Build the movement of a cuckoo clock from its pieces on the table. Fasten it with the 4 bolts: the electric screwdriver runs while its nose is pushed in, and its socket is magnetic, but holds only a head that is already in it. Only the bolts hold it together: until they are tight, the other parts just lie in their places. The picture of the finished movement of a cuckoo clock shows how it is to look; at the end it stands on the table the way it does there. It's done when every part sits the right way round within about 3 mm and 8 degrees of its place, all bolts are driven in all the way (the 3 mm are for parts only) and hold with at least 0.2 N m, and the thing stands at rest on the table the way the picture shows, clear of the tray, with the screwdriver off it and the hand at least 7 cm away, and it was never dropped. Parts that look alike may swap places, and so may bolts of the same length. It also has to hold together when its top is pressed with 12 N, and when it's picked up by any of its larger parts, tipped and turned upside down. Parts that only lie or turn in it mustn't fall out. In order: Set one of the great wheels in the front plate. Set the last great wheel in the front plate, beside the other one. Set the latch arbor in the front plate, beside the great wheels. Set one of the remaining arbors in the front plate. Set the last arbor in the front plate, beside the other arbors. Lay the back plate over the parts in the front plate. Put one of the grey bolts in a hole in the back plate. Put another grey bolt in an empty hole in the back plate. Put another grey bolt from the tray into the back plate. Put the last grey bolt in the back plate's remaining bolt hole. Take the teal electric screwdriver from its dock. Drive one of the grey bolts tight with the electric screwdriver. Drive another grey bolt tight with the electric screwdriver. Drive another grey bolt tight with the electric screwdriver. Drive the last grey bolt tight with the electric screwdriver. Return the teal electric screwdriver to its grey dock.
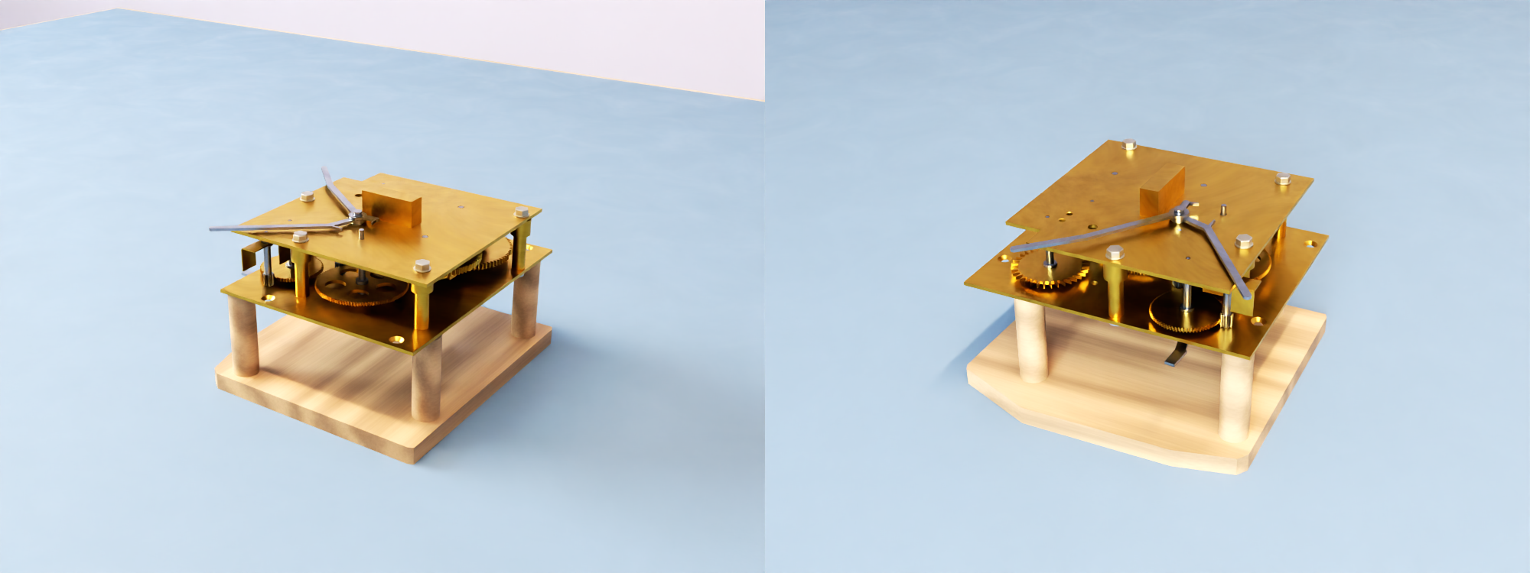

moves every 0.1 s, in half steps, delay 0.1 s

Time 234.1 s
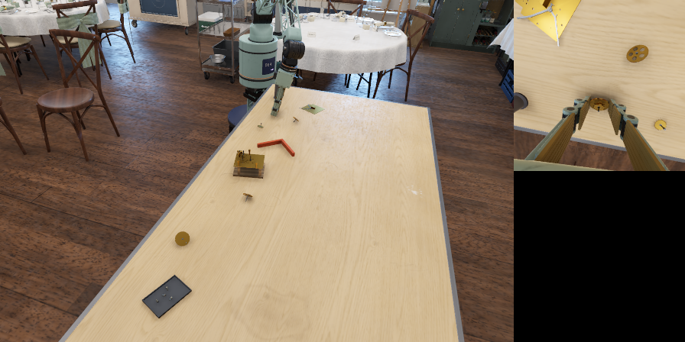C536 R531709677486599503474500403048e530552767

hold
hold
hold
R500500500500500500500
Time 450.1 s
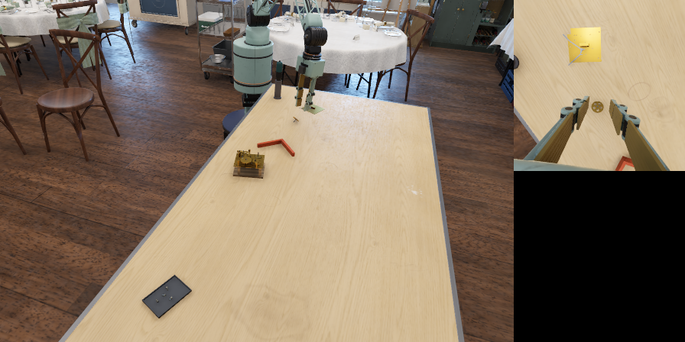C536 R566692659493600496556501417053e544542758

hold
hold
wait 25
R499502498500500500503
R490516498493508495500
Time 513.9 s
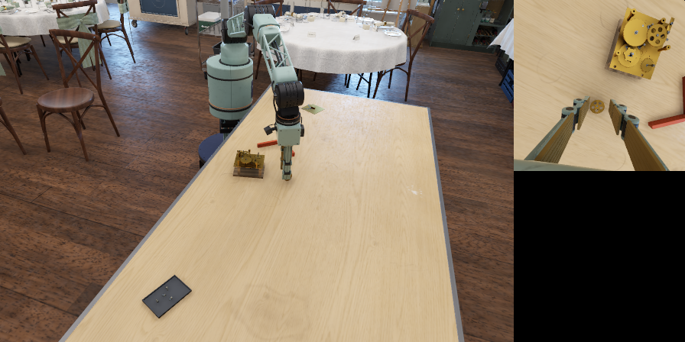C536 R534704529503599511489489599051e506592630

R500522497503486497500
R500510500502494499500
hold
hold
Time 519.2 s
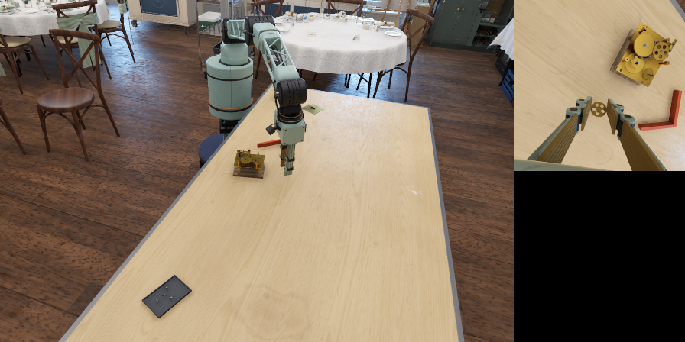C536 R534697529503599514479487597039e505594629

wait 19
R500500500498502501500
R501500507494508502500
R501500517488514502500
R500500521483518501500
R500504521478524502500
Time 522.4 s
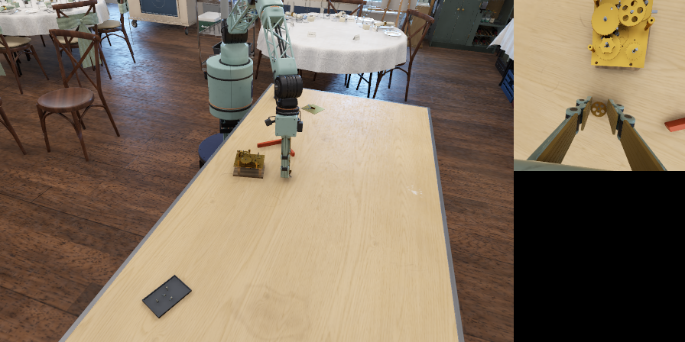C536 R534707534502598480518519596039e507557644

hold
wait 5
R500502500
R500504500
R500504500
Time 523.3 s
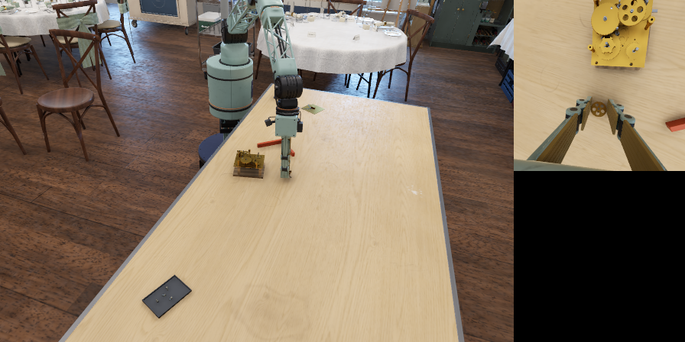C536 R534707534502598481518519597039e507557644

R500502500
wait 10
R500502500
hold
hold
hold
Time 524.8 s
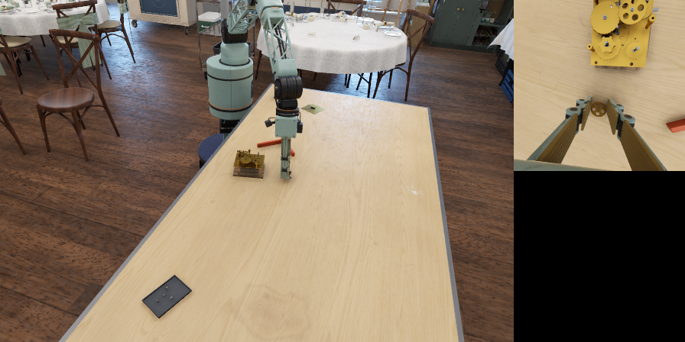C536 R534708534502598480518519596039e507557644

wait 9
R500502500
hold
hold
hold
hold
hold
hold
hold
R500502500500500500517
hold
hold
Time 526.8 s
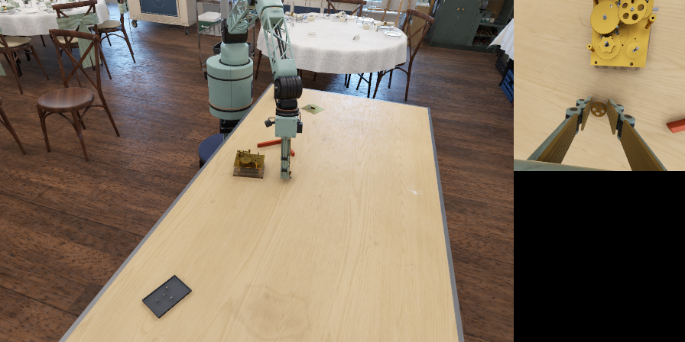C536 R534708534502598480518519596047e507557644

hold
hold
hold
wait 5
R500492500502502499500
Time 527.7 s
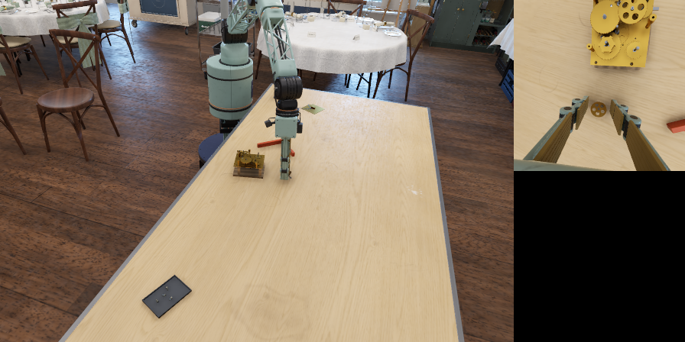C536 R534708534502598480518519596056e507557644

R500478500504504499500
R497472500510508497500
R497474500518514493500
R496480498522516492500
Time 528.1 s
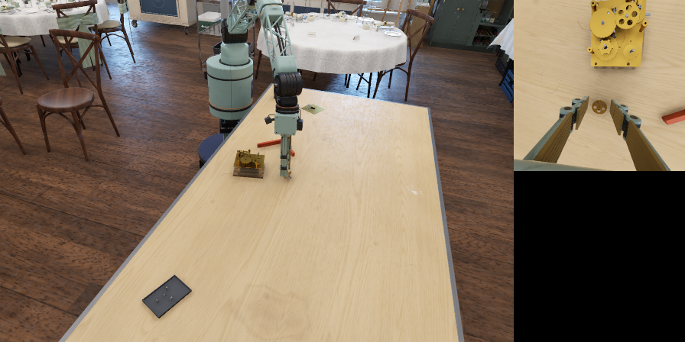C536 R534703534503599487525512596056e506558643

R499480498522516492500
R500486500516512494500
R498494501
hold
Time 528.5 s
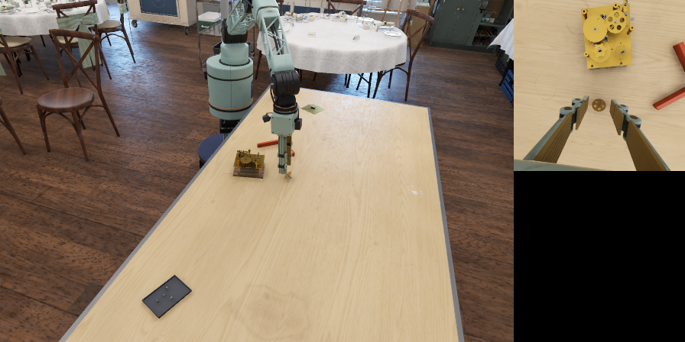C536 R534699534506600497534500594056e504564640

hold
hold
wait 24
R500506497506506498500
R501516494516514494495
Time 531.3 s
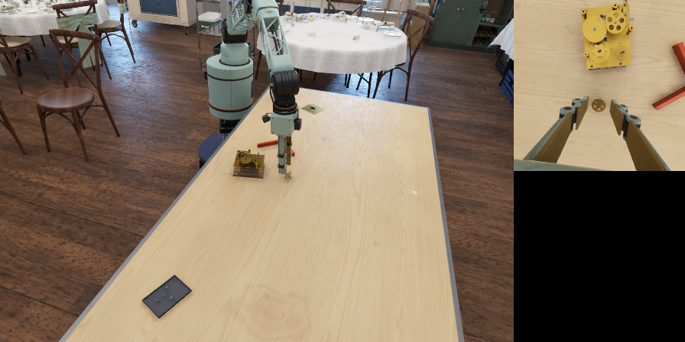C536 R533699534507600498534500594056e503566639

R501524494524520491500
R502526496528524490500
R503526497524522491506
R503530500518514493500
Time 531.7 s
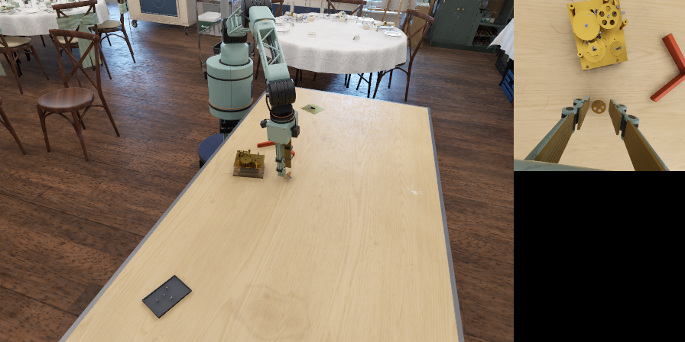C536 R534704533512598513548483586051e500585631

R501520502512508495500
hold
R501502502
R501500502
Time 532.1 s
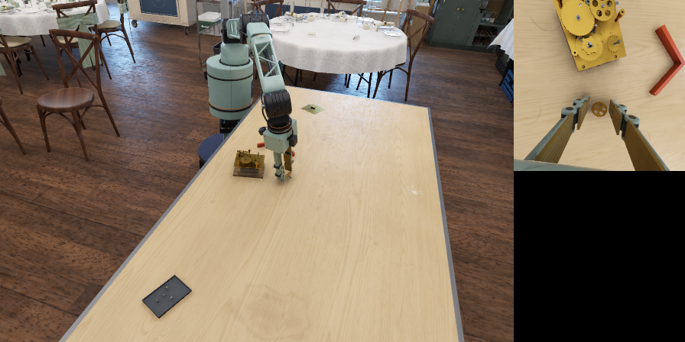C536 R534707533515597519552476582051e499592628

hold
hold
hold
hold
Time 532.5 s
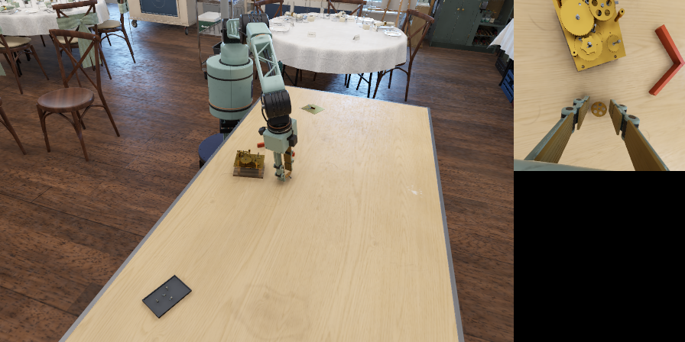C536 R534707533516597519552476582051e499592628

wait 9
R500500500500500500460
R500500500500500500460
R500500500500500500460
R500500500500500500460
R500500500500500500490
R500500500500500500490
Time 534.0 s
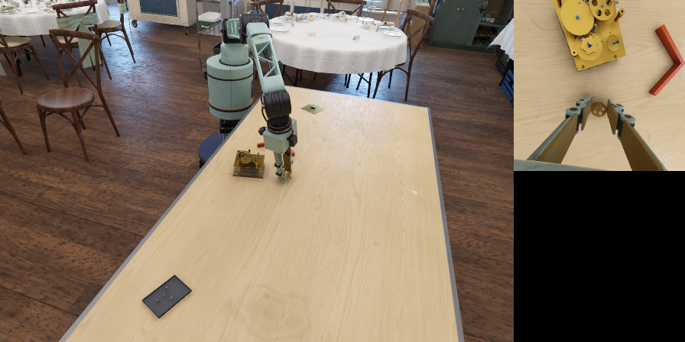C536 R534707533516597519552476582039e499592628

R500500500500500500490
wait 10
R500490500
R500470500
R500456500
R500454500
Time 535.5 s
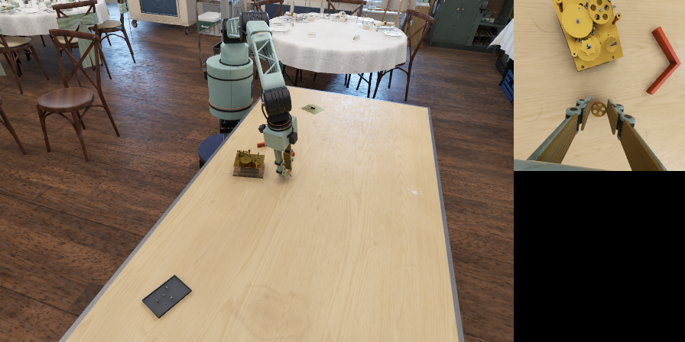C536 R534702533516597518552476582039e499589629

R500464500
hold
R500498500
hold
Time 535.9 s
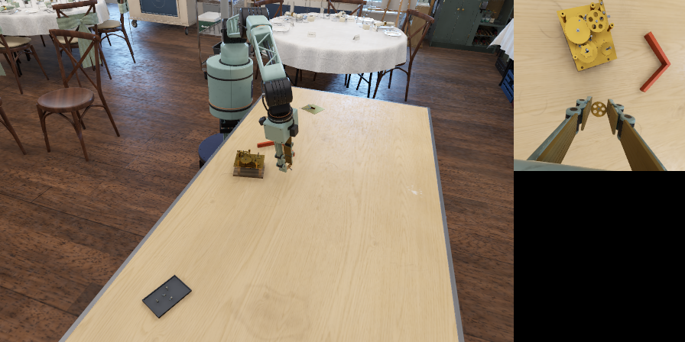C536 R534697533516597519552476582039e499587630

hold
hold
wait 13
R498486501495494504500
R497466503489484509500
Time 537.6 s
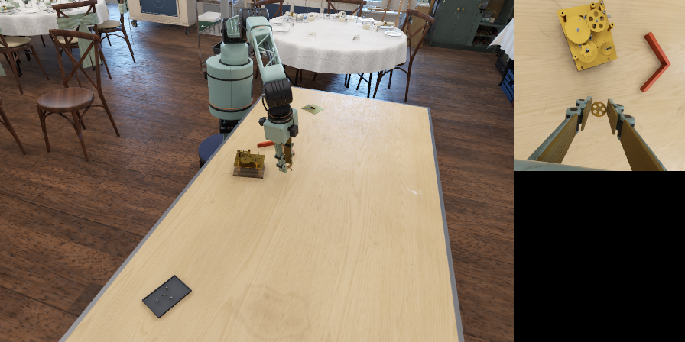C536 R534697533515597519551476582039e499586630

R493450504484474518500
R490444503479466525500
R491444505477460532500
R490444506477458538500
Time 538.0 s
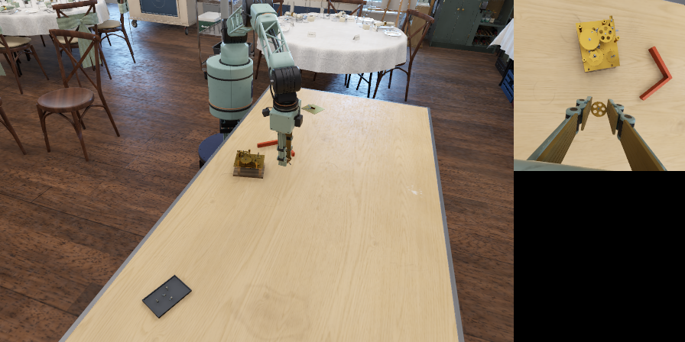C536 R532687534501600508534492594039e506568638

R487450506479456541500
R479452510482454541500
R473460515485456544500
R464470520487458547500
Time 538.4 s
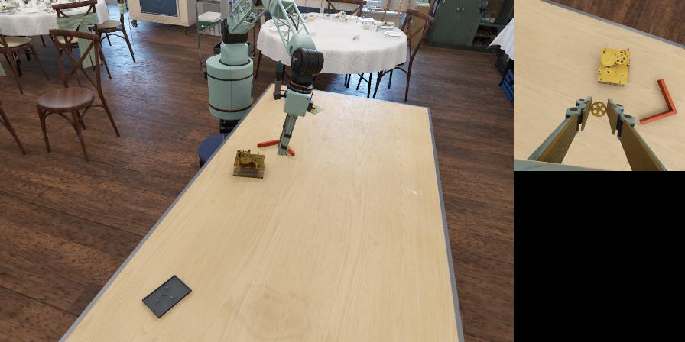C536 R528677535475596490501510599039e516552650

R460482523491458549500
R454494526494460549500
R455506524496466548500
R457518523499470545500
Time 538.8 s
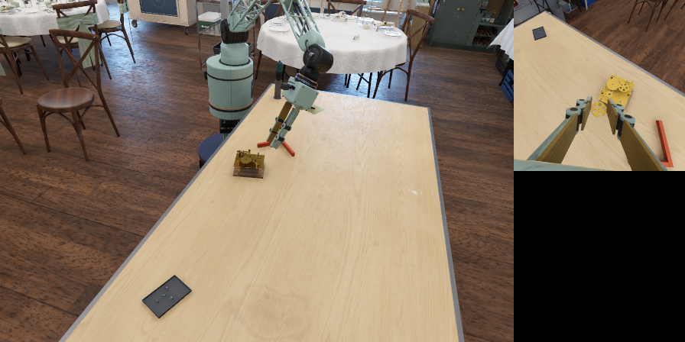C536 R518674540451583472466511593039e522543658

R467528517501476538500
R479538512500484528500
R490532506501492517500
hold
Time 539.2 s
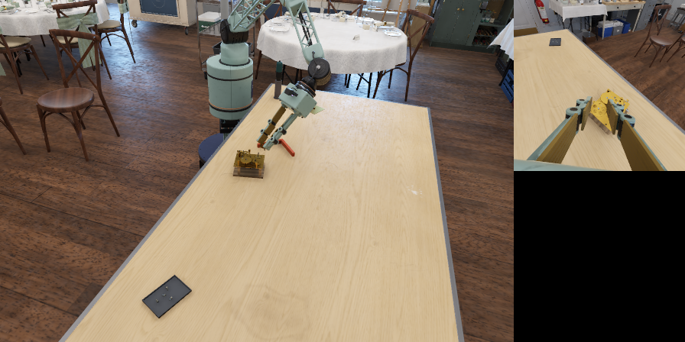C536 R512680544438569463450501586039e527547658

hold
R500498500499500498500
hold
hold
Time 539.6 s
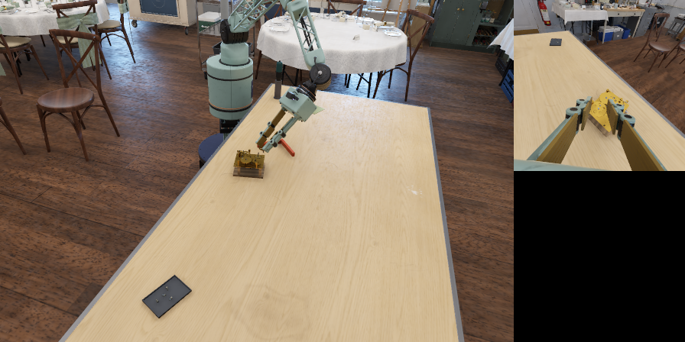C536 R512681543437568463449500586039e528547657

hold
hold
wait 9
R500510500
R500524503
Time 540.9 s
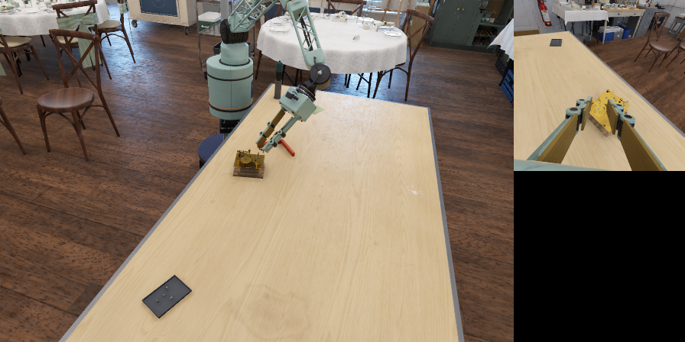C536 R512681544437569463449500586039e528548657

R498534501500500503500
R500538500
R502538499
R500530500
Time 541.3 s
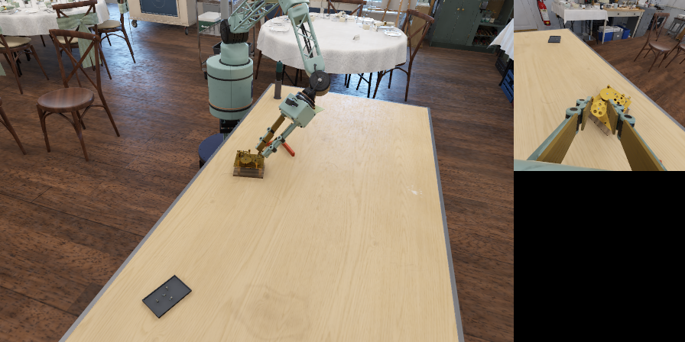C536 R511689544436568463450500586039e529553654

R500516500
hold
R501502502
hold
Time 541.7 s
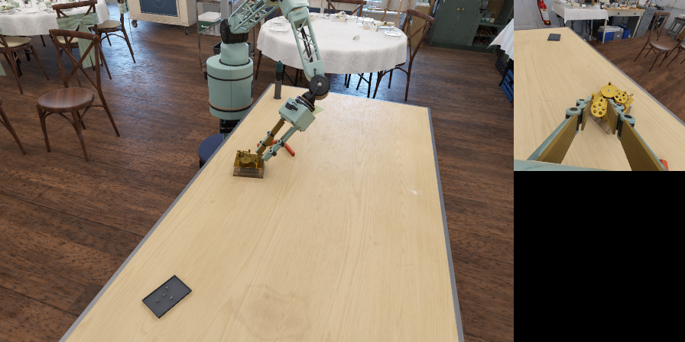C536 R512692544437568463449500586039e530554654

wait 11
R500502500
R500504500
R500504500
hold
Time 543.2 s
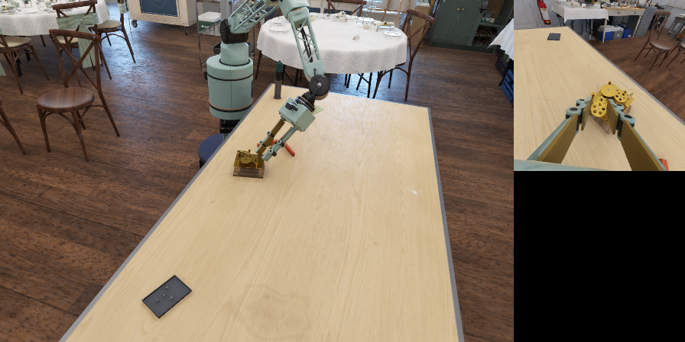C536 R512692544437568463449500586039e530554654

hold
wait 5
R500492500
R499478498
R491474505
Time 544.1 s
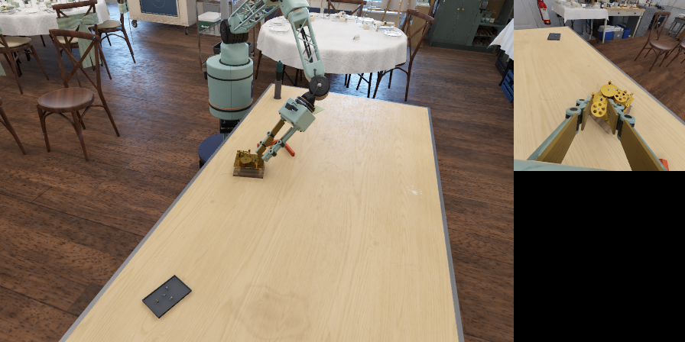C536 R512691544436568463449500586039e529553654

R479482512
R472492516
R470496514
R476506512
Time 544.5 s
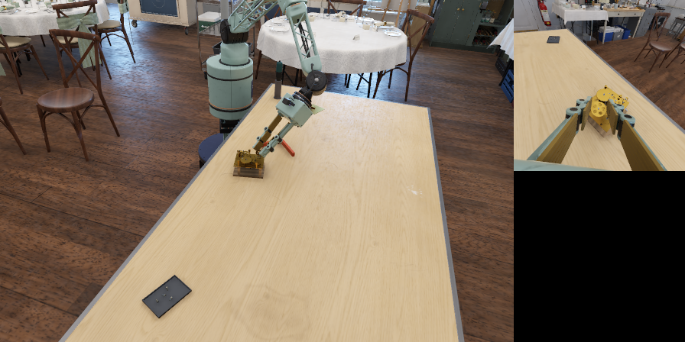C536 R507688546437568462449500586039e526548656

R487516506
R497516503500502500500
R498508501
hold
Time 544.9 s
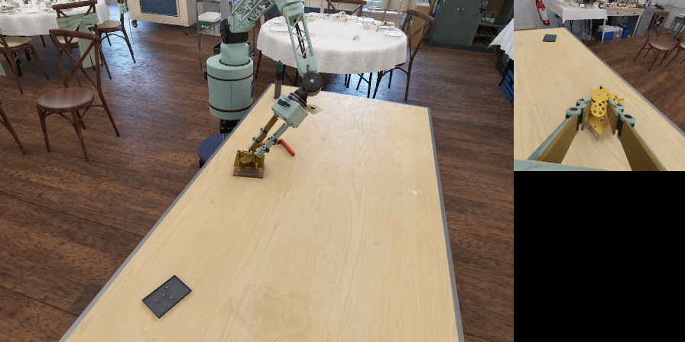C536 R504690548436568463450500586039e526549655

hold
hold
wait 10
R497500500498500501500
hold
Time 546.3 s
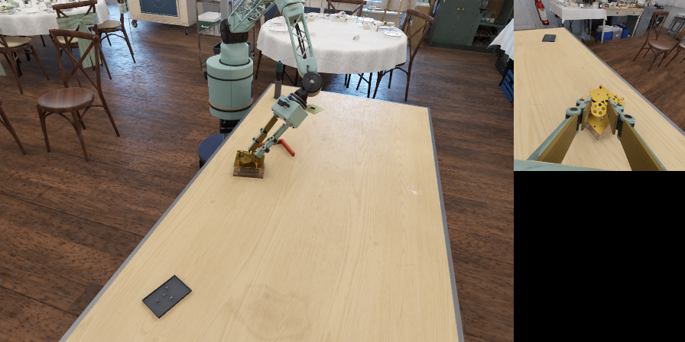C536 R504690548437568463450500586039e525549655

hold
hold
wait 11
R500502500
R500510500
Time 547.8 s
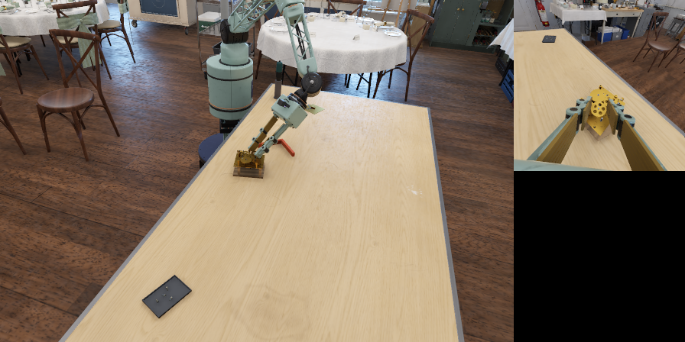C536 R504690548436567462450501586039e525549655

R500514500
R500510500
R500504500
hold
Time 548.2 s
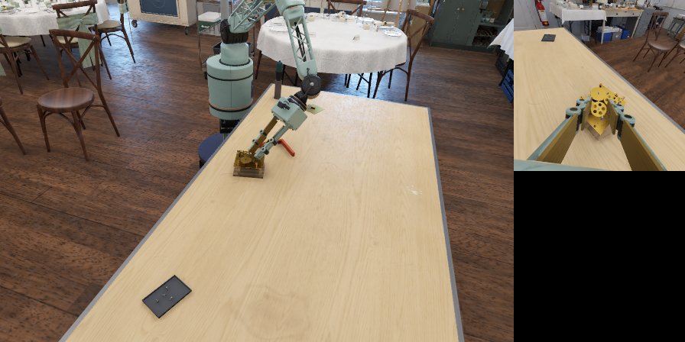C536 R504693548436567462450501586039e526550655

hold
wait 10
R499500498502500496500
R496500498504500492500
R496500498502500490500
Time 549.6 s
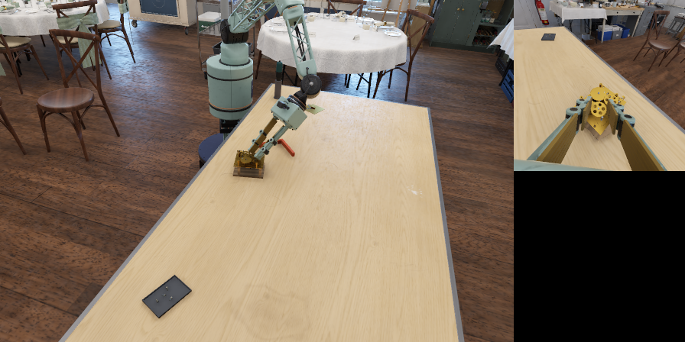C536 R504692547438569463450501587039e524549655

hold
hold
hold
hold
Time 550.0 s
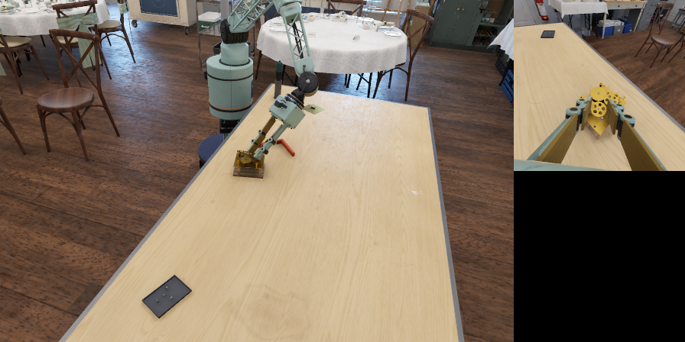C536 R503692547439571464450502586039e523548655

R500502500500500500515
R500502500500500500506
hold
hold
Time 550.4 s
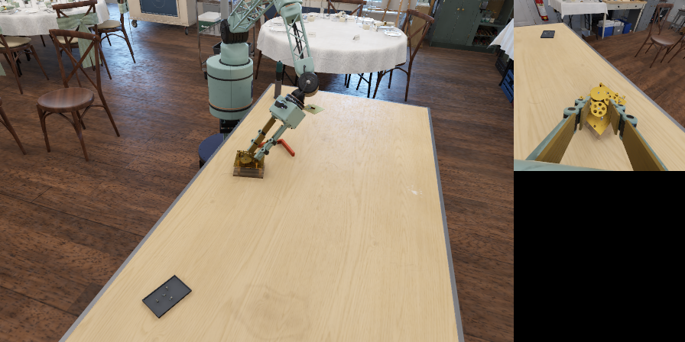C536 R503693547439571464450501586045e523549655

hold
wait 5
R500498500
R500492500
R500486500
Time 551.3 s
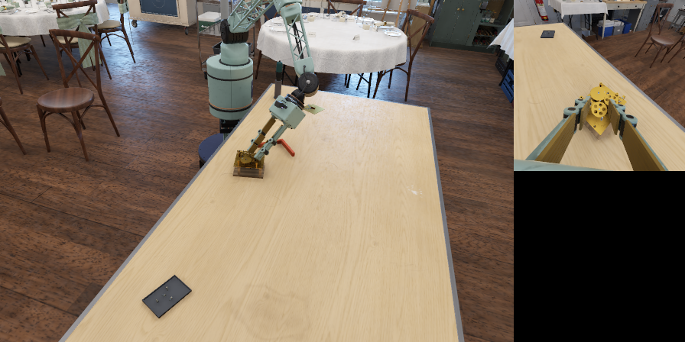C536 R503692547439571464450502586045e523548655

R500488500
R500494500
hold
hold
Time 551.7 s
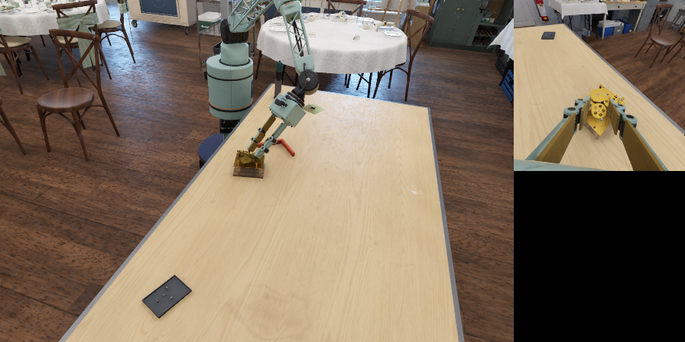C536 R503690547439571464450502586045e523547656

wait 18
R500492500502500499500
R500470500505498496500
R499450498511496491464
R496444498521492482500
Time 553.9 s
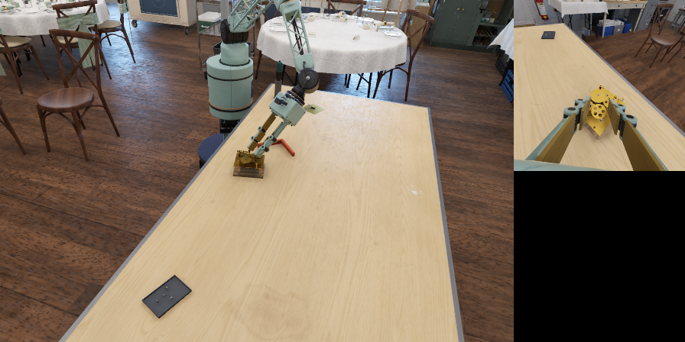C536 R503686547441573465449500586045e520543658

R495446497528490477500
R492448494529490473500
R491458486530488470500
R482470479530486467500
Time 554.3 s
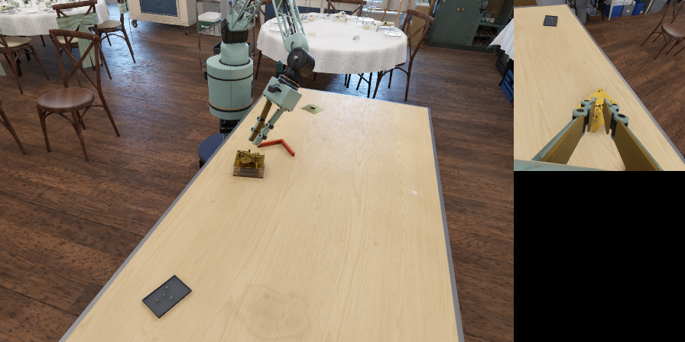C536 R502675547456587476442493581007e508535659

R478486474529486466500
R476510471530484462500
R478536471532482460500
R485558479531480459500
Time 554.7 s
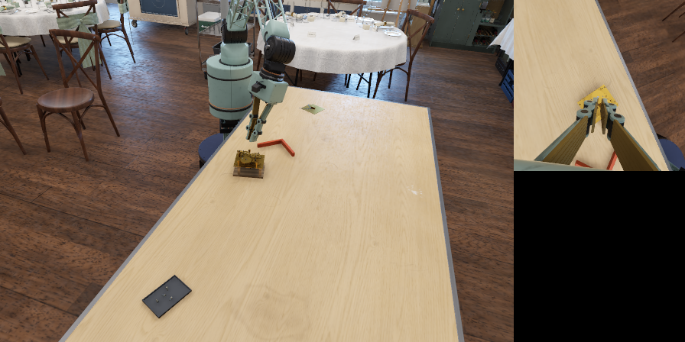C536 R498673542480598494432491572008e493544650

R494564490525482461500
R498558494517488467500
R499544496511492475500
R499524498
